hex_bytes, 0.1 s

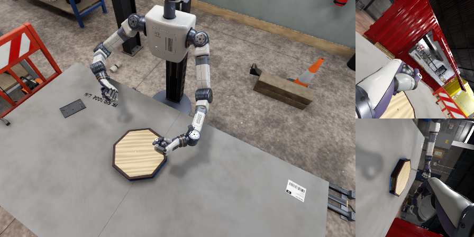R -370 873 654, -18 48 -86, 98 -1 -21, 0, tips 18 39 106, 19 51 108, 7 45 63, -10 43 56, -22 41 51. L -89 824 385, -97 -5 25, 24 15 96, 0, tips 36 -65 102, 20 -35 72, 5 -33 72, -9 -29 69, -21 -28 67. Base. Camera 1048, 4 84 54, 100 -5 0

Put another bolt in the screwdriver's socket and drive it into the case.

7CC8707FC7D272B7F3FFF800800800800800800800800800800800800800800800800800800800800800FFF800800800800800800800800800800800800800800800800800800
